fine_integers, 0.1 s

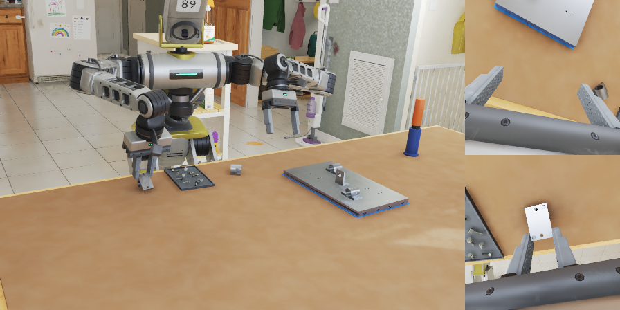R 517 -225 800, -30 -8 -95, 25 -97 0, 29. L 417 226 857, 45 -1 -89, 35 -92 19, 110. Base. Camera 1709 -435 1285, -88 34 -34, 34 94 4
51730,-22474,80037,30396,3805,-4822,2892,41680,22620,85701,28994,5886,6851,10974,0,0,0

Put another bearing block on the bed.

51677,-22404,81028,30406,3809,-4803,1902,41680,22624,85703,28993,5887,6853,10974,2,1,-1
